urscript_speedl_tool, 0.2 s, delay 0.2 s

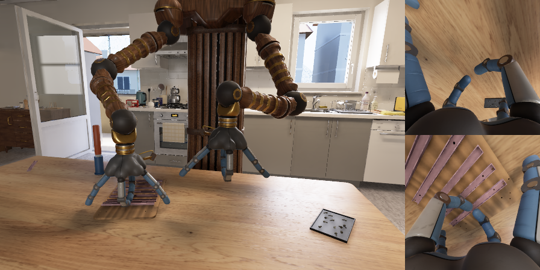R -251 389 722, 1 100 -2, 4 -2 -100, 7, tips 0 -13 163, 132 0 168, 0 13 163, -132 0 168. L 82 298 734, 0 100 0, -4 0 100, 19, tips 0 19 163, 146 0 157, 0 -19 163, -140 0 163. Base. Camera 408, 0 20 98, 100 -1 0

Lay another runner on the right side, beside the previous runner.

speedl(in_tool([0.000, -0.001, 0.009, 0.00, 0.00, 0.00]), a=5) # right
rq_move(255) # right
set_thumb([0.000, 0.000, 0.000]) # right
set_index([0.000, 0.000, 0.000]) # right
set_middle([0.000, 0.000, 0.000]) # right
set_ring([0.000, 0.000, 0.000]) # right
speedl(in_tool([0.000, 0.000, 0.000, 0.00, 0.00, 0.00]), a=5) # left
rq_move(231) # left
set_thumb([0.000, 0.000, 0.000]) # left
set_index([0.000, 0.000, 0.000]) # left
set_middle([0.000, 0.000, 0.000]) # left
set_ring([0.000, 0.000, 0.000]) # left
set_base([0.000, 0.000, 0.00])
